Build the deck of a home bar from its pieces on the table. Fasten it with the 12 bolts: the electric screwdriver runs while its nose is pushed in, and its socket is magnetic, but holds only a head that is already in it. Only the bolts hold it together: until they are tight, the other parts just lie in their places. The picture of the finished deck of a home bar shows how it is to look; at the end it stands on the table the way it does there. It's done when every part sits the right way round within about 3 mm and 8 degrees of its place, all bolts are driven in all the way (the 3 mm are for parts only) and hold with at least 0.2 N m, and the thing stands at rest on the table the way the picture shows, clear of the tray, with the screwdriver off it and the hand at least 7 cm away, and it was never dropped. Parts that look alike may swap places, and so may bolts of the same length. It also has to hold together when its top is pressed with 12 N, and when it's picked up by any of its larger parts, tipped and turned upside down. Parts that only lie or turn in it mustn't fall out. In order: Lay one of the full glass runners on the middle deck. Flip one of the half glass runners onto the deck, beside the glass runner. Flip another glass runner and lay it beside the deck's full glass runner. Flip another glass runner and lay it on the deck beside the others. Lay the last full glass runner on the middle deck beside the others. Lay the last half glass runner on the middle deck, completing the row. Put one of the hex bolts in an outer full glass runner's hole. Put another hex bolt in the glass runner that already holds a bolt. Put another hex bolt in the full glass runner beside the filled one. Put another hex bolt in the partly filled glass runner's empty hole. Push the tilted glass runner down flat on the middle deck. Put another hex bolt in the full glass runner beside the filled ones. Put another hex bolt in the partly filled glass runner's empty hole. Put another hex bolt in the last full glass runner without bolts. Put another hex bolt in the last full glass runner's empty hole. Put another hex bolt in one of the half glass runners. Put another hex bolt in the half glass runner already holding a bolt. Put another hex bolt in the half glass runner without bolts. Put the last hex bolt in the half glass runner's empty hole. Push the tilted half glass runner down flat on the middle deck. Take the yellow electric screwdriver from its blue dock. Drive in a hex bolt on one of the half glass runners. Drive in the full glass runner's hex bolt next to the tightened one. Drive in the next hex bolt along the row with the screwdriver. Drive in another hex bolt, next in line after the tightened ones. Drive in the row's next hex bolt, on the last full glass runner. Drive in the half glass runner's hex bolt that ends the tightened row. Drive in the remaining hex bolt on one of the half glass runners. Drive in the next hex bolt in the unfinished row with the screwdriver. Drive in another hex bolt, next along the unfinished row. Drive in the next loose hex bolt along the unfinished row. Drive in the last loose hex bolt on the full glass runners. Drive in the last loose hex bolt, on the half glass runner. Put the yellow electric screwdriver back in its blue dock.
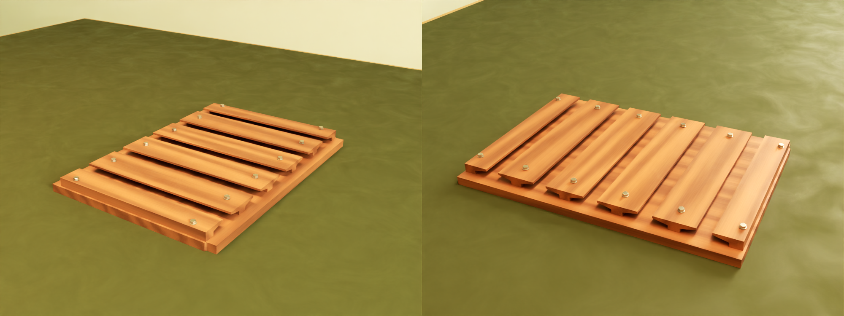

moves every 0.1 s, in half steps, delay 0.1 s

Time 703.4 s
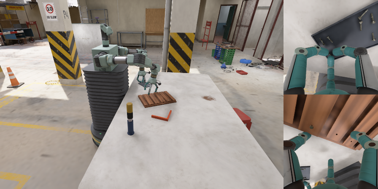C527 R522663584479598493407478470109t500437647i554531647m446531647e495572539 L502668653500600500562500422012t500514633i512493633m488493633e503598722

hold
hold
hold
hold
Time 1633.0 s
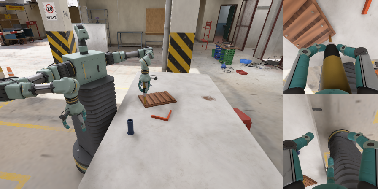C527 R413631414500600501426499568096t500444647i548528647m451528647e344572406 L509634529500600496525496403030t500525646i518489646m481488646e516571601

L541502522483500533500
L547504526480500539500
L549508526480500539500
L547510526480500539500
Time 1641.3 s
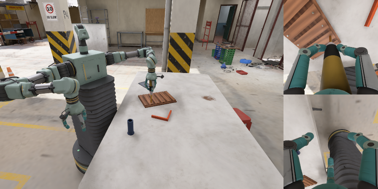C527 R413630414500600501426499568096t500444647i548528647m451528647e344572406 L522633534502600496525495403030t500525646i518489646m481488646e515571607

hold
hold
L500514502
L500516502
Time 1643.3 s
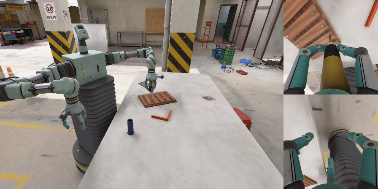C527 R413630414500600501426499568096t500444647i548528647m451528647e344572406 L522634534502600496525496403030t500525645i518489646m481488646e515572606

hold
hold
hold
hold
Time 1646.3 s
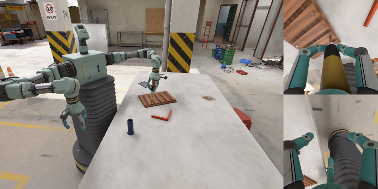C527 R413630414500600501426499568096t500444647i548528647m451528647e344572406 L528634537485598488526492404030t500525646i518489646m480488646e514575611

L547512524481500537500
L541512522483500533500
L535510519485500527500
L527504515489500520500
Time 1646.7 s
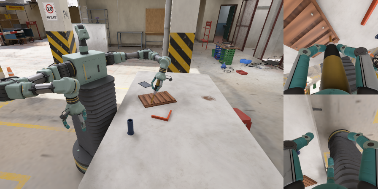C527 R414630414500600501426499568096t500444647i548528647m451528647e344572406 L534636539469593480528489405030t500525646i518489646m480488646e514577611

L520498511493500514500
L510490506498500504500
L502484502500500498500
L494472500502500490500
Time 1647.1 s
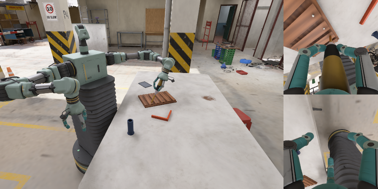C527 R414630414500600501426499568096t500444647i548528647m451528647e343572406 L537636541462589477529488405030t500525646i518489646m480488646e514578609

L490464498507500484500
L486460495511500476500
L484460493513500470500
R498498500 L482466493515500465500e496466502
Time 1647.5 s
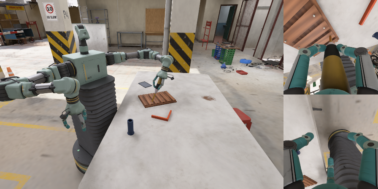C527 R414630414500600501426499568096t500444647i548528647m451528647e343572406 L536632541469593480528489405030t500525646i518489646m480488646e514576611

L482470493518500461500
L484476493518500459500
L486480493518500461500
L488486494515500467500
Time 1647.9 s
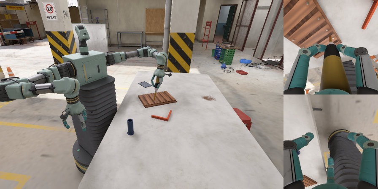C527 R414630414500600501426499568096t500444647i548528647m451528647e343573406 L534628540489599489526492404030t500525646i518489646m480488646e513571612

L490490496511500476500
L492492498509500484500
L494494500504500492500
hold
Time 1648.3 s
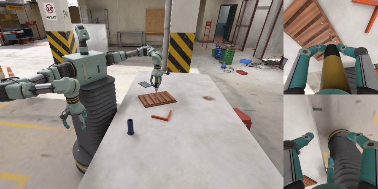C527 R414630414500600501426499568096t500444647i548528647m451528647e343573406 L533628539502600495525495403030t500525646i518489646m480488646e513569610

L498494502
hold
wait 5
L502498498
L512502494502500498500
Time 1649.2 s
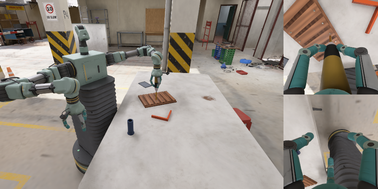C527 R414630414500600501426499568096t500444647i548528647m451528647e343573406 L533627539502600495525495403030t500525646i518489646m480488646e513568610

L514508493504500498500
L510510492
L504510496504500498500i462521468m538523469
L498506498
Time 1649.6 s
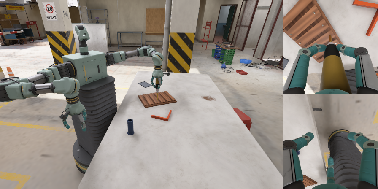C527 R414630414500600501426499568096t500444647i548528647m451528647e343573406 L536629538503600497525497403030t500525646i518489646m480488646e514569608

hold
hold
L498496502
hold
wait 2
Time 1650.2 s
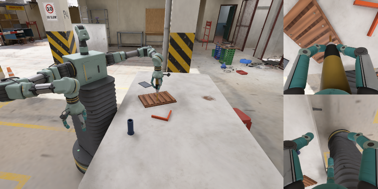C527 R414630414500600501426499568096t500444647i548528647m451528647e343573406 L536630538504600498525497403030t500525646i518489646m480488646e514569607

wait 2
L498498502
L498500500
L498502502
hold
L498502502
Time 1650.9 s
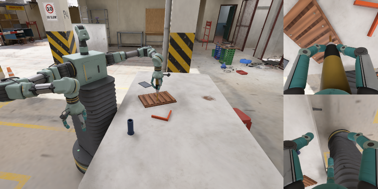C527 R414630414500600501426499568096t500444647i548528647m451528647e343573406 L536631538504600498525497403030t500525646i518489646m480488646e514569607

L500502504
hold
L502500506
Li463522468
L502498506
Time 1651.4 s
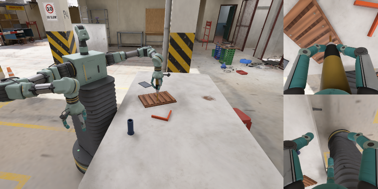C527 R413630414500600501426499568096t500444647i548528647m451528647e344573406 L536631538504600498525497403030t500525646i518489646m480488646e514569608

hold
hold
L500498504
L500500504500500500500
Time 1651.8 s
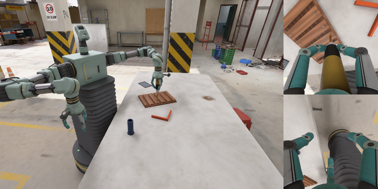C527 R414630414500600501426499568096t500444647i548528647m451528647e344573406 L536631539503600497525497403030t500525646i518489646m480488646e514569608

L500502504
L500504502500500500500
L498504502500500500500
L498506502498500502500
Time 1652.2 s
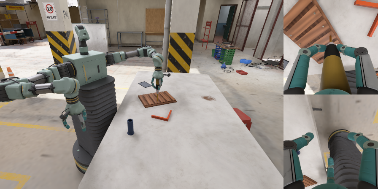C527 R413630414500600501426499568096t500444647i548528647m451528647e343573406 L536631539503600497525496403030t500525646i518489646m480488646e514570608

hold
hold
L498504502
L498506502
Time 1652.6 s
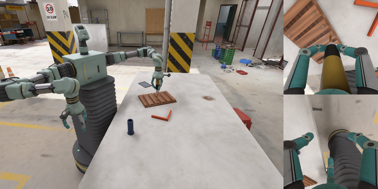C527 R413630414500600501426499568096t500444647i548528647m451528647e344573406 L536632539502600496525495403030t500525646i518489646m480488646e514570609

hold
L498508502
hold
L498508502
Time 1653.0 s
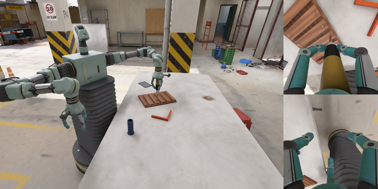C527 R413630414500600501426499568096t500444647i548528647m451528647e344573406 L536632539502600496525495403030t500525646i518489646m480488646e514570609

L498508502
L498510502
L498510502
hold
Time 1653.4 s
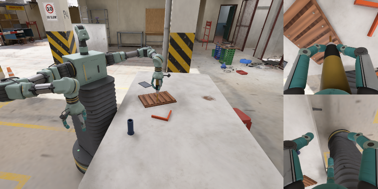C527 R413630414500600501426499568096t500444647i548528647m451528647e344573406 L536633539502600496525495403030t500525646i518489646m480488646e514571609

L500510502
hold
L500510502
L498510502
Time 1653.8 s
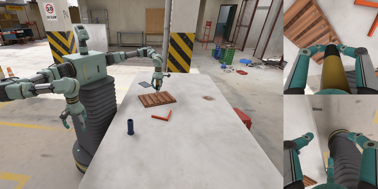C527 R413630414500600501426499568096t500444647i548528647m451528647e344573406 L536633539502600496525495403030t500525646i518489646m480488646e514571609

hold
hold
hold
hold
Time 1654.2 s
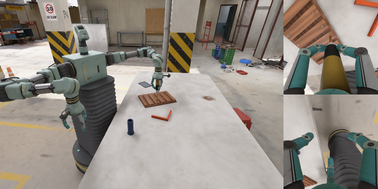C527 R413630414500600501426499568096t500444647i548528647m451528647e344573406 L536633538502600496525495403030t500525646i518489646m480488646e514571608

hold
hold
hold
hold
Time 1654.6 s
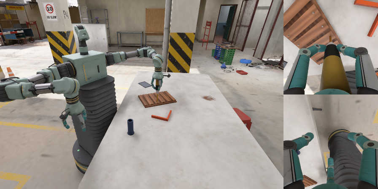C527 R413630414500600501426499568096t500444647i548528647m451528647e344573406 L536633538502600496525495403030t500525646i518489646m480488646e514571608

hold
L500512502
L500516502
L500520502
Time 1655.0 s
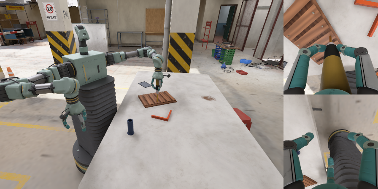C527 R413630414500600501426499568096t500444647i548528647m451528647e344573406 L536633538502600496525495403030t500525646i518489646m480488646e514571608

L500522502
hold
hold
Lm538523469
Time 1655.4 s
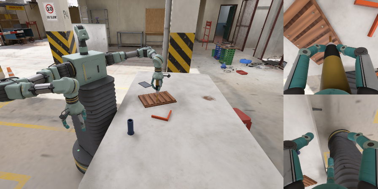C527 R413630414500600501426499568096t500444647i548528647m451528647e344573406 L536633538502600496525495403030t500525645i518489646m480488646e514571608

L500522504
hold
hold
hold
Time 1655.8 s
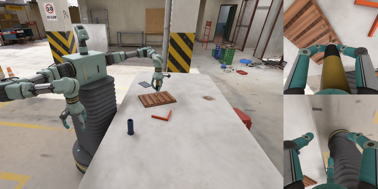C527 R413630414500600501426499568096t500444647i548528647m451528647e344573406 L536633538502600496525496403030t500525645i518489646m480488646e514571608

L500522504
hold
L498522502
hold
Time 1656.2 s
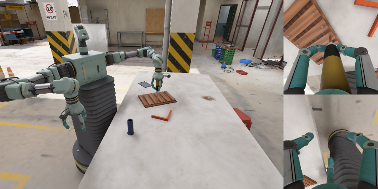C527 R413630414500600501426499568096t500444647i548528647m451528647e344573406 L536634538502600496525496403030t500525645i518489646m480488646e514571608

hold
L498522504
hold
hold
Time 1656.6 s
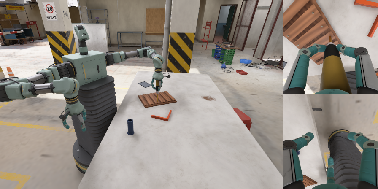C527 R413630414500600501426499568096t500444647i548528647m451528647e344573406 L536634538502600496525496403030t500525645i518489646m480488646e514571608

hold
L500522504
hold
L500522504
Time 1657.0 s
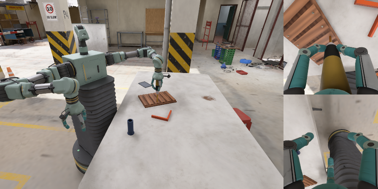C527 R413630414500600501426499568096t500444647i548528647m451528647e344573406 L536634538502600496525496403030t500525645i518489646m480488646e514571608

hold
L500522504
hold
hold
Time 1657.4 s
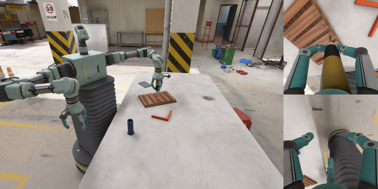C527 R413630414500600501426499568096t500444647i548528647m451528647e344573406 L536634538502600496525496403030t500525645i518489646m480488646e514571608

hold
hold
hold
hold
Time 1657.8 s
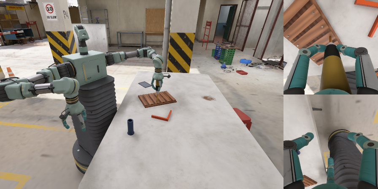C527 R413630414500600501426499568096t500444647i548528647m451528647e344573406 L536634538502600496525496403030t500525645i518489646m480488646e514571608

hold
hold
hold
hold
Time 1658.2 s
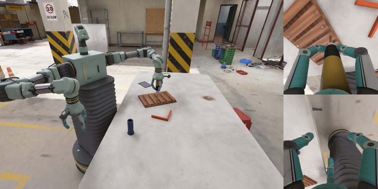C527 R413630414500600501426499568096t500444647i548528647m451528647e344573406 L536634538502600496525496403030t500525645i517488646m479488646e514571608

hold
hold
hold
hold
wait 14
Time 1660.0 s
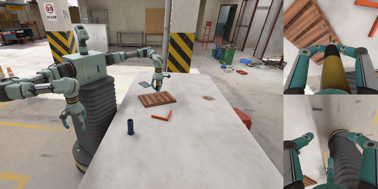C527 R413630414500600501426499568096t500444647i548528647m451528647e344573406 L536634538502600496525496403030t500525645i517488646m480488646e514571608

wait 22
L502516506498500504500
L510506508496500508500
L520502513491500516500
L531500517487500526500
